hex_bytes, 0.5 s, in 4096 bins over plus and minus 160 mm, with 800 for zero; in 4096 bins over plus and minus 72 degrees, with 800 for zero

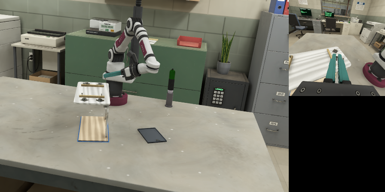R -148 416 1505, -89 34 31, 32 -1 95, 6. Camera 669, 3 32 95, 100 -9 0

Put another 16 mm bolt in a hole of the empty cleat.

7297978BF7D8866881FFF
